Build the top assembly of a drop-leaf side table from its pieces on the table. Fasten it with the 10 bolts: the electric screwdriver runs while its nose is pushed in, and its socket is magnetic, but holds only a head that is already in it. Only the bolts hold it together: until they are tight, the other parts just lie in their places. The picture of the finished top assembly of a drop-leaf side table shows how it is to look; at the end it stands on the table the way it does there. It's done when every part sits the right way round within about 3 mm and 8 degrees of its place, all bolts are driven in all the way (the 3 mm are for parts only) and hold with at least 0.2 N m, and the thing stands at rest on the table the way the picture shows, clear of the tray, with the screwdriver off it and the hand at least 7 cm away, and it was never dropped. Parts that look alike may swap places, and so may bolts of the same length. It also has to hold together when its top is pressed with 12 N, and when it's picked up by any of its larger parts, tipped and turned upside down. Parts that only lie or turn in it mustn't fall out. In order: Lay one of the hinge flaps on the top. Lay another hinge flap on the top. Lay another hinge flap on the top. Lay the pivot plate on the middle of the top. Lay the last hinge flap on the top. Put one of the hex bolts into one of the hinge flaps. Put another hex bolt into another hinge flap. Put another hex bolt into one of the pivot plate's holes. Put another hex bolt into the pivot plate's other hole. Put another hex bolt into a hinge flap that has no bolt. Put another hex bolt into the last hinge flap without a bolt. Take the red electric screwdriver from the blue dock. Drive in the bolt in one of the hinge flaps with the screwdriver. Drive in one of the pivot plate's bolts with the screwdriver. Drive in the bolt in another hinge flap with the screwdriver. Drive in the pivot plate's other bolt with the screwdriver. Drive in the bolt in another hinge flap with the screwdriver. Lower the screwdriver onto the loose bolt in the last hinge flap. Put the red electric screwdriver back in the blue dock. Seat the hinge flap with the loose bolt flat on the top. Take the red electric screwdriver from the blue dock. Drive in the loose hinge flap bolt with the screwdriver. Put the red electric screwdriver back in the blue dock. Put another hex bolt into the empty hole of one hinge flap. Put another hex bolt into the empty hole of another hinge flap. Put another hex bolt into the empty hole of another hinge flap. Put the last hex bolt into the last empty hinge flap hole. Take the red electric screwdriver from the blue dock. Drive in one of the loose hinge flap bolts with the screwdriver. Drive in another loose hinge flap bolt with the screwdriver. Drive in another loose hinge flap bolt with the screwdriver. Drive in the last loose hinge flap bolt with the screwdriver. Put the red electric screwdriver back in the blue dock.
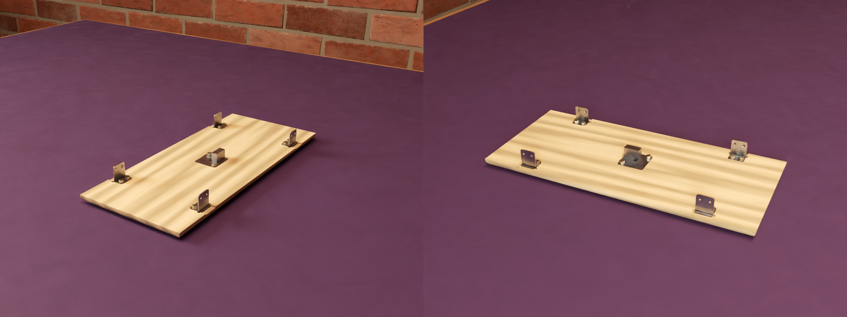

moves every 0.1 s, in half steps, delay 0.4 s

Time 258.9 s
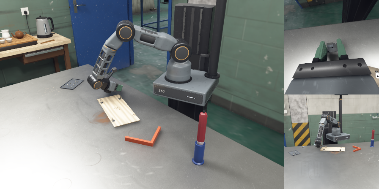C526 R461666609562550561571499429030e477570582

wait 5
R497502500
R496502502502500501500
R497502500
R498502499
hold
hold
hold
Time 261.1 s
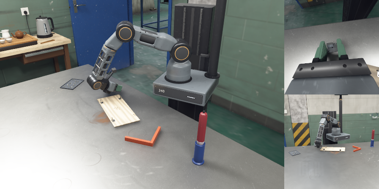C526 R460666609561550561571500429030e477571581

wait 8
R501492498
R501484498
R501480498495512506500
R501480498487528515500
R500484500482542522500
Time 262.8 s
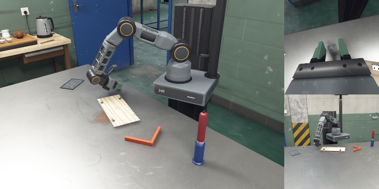C526 R461662608566560545557500418038e479564586

R493496502492554535497
R493498502496554536496
R493498502501554537508
R493498505504552537497
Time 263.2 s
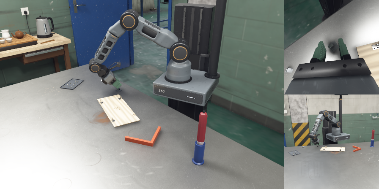C526 R461661609560579512519501402038e484557595

R492498506508554535500
R492498506512554533500
R491498508515552533497
R492498509517548530500
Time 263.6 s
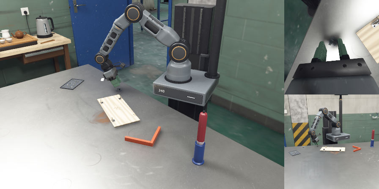C526 R459661609537593492479500402034e492548601

R497498510517544527497
R496498507513534519500
R498498506510522510497
hold
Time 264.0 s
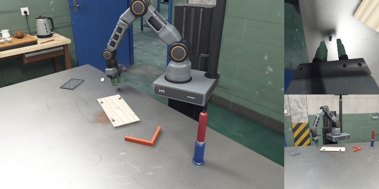C526 R457661611510599493443501418030e498541601

R500500500502502501497
hold
hold
hold
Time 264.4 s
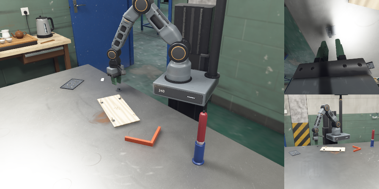C526 R457660612500600500429500429024e501539600

hold
hold
R500500500500500500503
hold
hold
R500500500500500500497
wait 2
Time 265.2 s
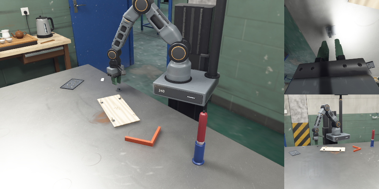C526 R457660612500600500429500429024e501539600

hold
hold
hold
hold
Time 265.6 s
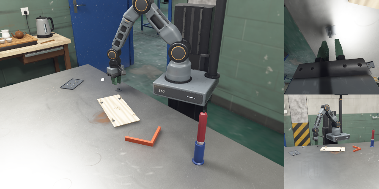C526 R457660612500600500429500429021e501539600

R500500500500500500503
hold
hold
R500500500500500500497
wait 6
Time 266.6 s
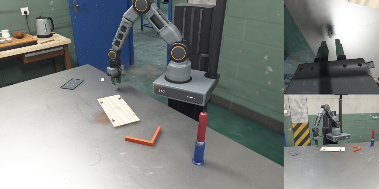C526 R457660612500600500429500429021e501539600

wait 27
R501500498
R505506497
R509516495
R512528495
R515536491
R512532492
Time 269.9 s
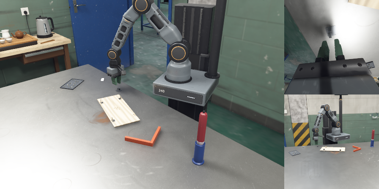C526 R457661612500600500429500429019e501539600

R505524494
R501516498
R498510499
hold
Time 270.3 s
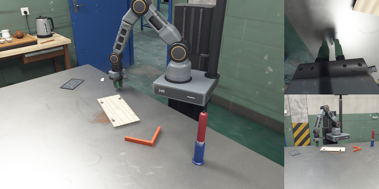C526 R460667610500600500429500429019e497542600

hold
R500500500500502500496
hold
R500500500500500500500
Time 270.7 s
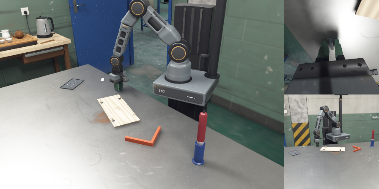C526 R460670610500600500429500429019e496544601

hold
R502500501500500500496
hold
R500500500500500500497
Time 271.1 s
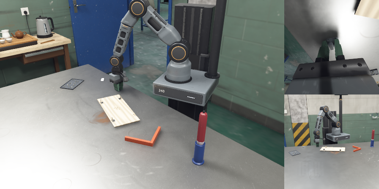C526 R460670610500600500429500430015e496544601

hold
R500500500500500500497
R500500500
hold
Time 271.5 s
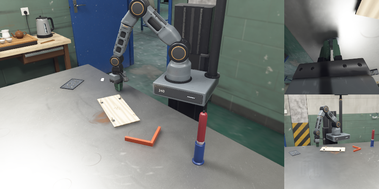C526 R460670610500600500429500430008e496544601

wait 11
R500494500
R500486500
R498470493500492500500
R498456483500480500500
R502458466498460499500
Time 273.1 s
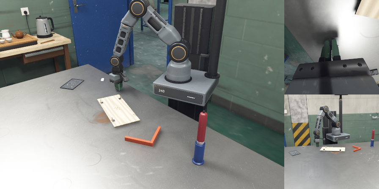C526 R460670610500600500429500430007e496544601

R507472451498444499500
R506486440498434499500
R505490437497432497500
R508492437497432497500
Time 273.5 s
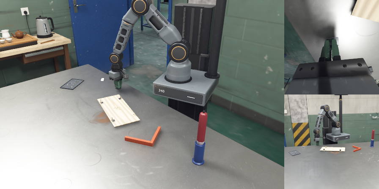C526 R460663607500600500437500423007e501538597

R510492438497432497500
R508492440498434499500
R507492441498434499500
R506494440497432497500
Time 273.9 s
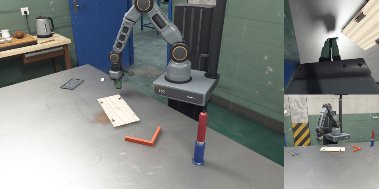C526 R461659595502600499480499402007e503536591

R504494439497432497500
R503494443500434497500
R503494446500434497500
R503496446500432497500
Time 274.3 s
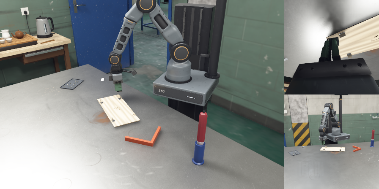C526 R462658583503600499524498403007e504535585

R503496446500434497500
R504496441500434497500
R504498439498434499500
R504498439501432498500
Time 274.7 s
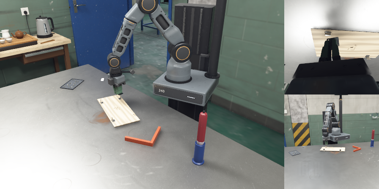C526 R463657571506600500569496427007e505535579

R504496439501432498500
R503494440501434498500
R504494441501434498500
R505504447501442498500
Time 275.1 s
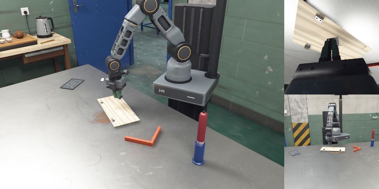C526 R464656556507600504597495476007e506536570

R503516458500454500500
R502520476500472500500
R500516490500488500500
R501512498
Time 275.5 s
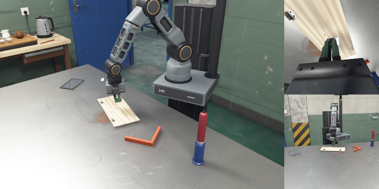C526 R465655543505600509597493525007e507538563

hold
hold
hold
hold
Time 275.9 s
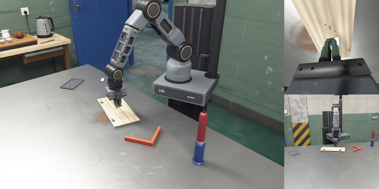C526 R465659539503599510590493542007e506540560

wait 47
R499500502
R498502506
R494506513
R489514522
R487522528
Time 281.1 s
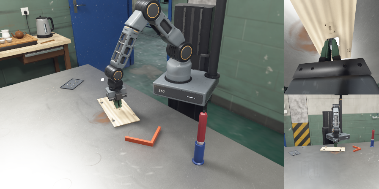C526 R465659539503599510591493542007e506540560

R488526527
R492526519
R495522509
R500514503
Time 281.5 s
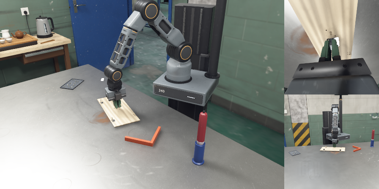C526 R463662543503599509591493542007e503542561

R502506501
R500502500
hold
R500500500
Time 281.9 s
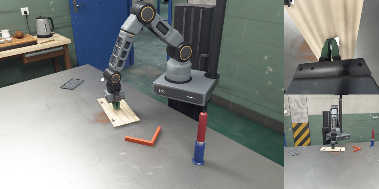C526 R462667546503599509591493542007e500544561

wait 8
R500502500
R501504498
R500504497
R501504496
R499504494
R499504494
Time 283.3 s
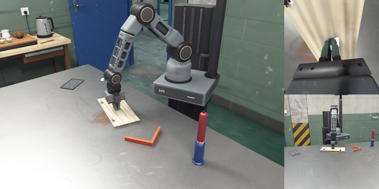C526 R462667546503600509591493542007e500545561

R497504495
R497504495
hold
R498504496500500500518
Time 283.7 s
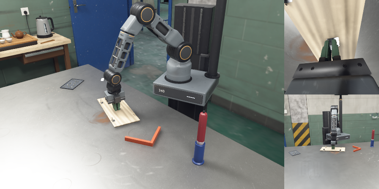C526 R462667545503599509591493542007e500545561

hold
hold
hold
R498504496
hold
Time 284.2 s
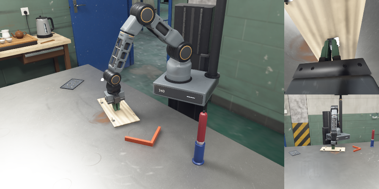C526 R462667545504599510591492541007e499545561

hold
hold
hold
hold
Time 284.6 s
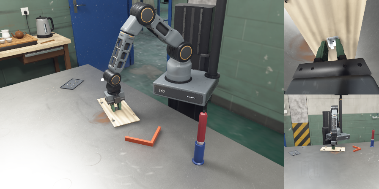C526 R462668544504599510591493542024e499545560

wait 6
R499502502497500500500
R499502504496500502500
R501500508493500502500
R504500511490500502500
R504500511489500504500
R504500508492500504500
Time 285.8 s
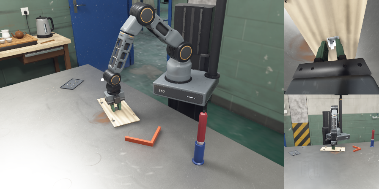C526 R462668544503600508591494542025e499545561

R501504506
R500508503
R499510502
R499512502
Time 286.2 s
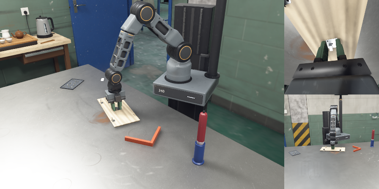C526 R462668546501600502591498542025e500544563

R499514502
R499516502
hold
hold
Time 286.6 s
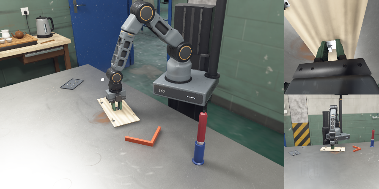C526 R462668547500600500591500542024e499544564

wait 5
R499512502
R499506502
R500492500
R500478500
R501462498500500500500
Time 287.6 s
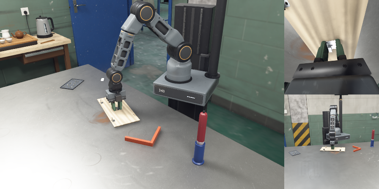C526 R462668547500600500591500542025e499544564

R504456495
R510464485
R513476475
R512488476
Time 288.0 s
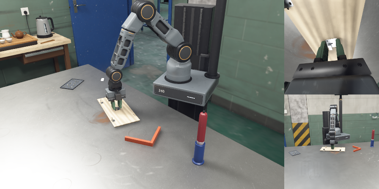C526 R462665547501600500591499542025e501542565

R508494484
hold
R501500498
hold
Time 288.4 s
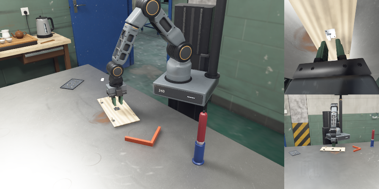C526 R465658543500600500591500542025e507538565

hold
hold
hold
hold
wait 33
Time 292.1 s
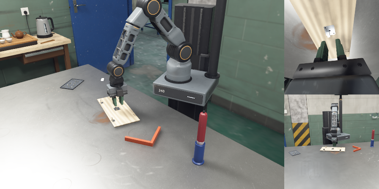C526 R465658542501600500591499542025e507537564

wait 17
R500500500500502500504
R498500506500508500500
R493500515500514500500
R489500532498530499497
R486502548498546499500
R482502560500558500500
R479500563499564502500
R478500565499566502500
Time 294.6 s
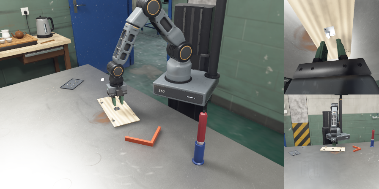C526 R464658544501600500594499535029e506537566

R478504567498566499500
R478506567498566499500
R480504569499566502500
R479502566500566503500
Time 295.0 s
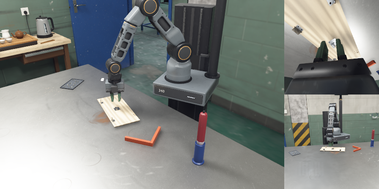C526 R460658557500600498600500491026e504537573

R478502565500566500500
R475504568500566500500
R477502569500566503500
R478502567500566503500
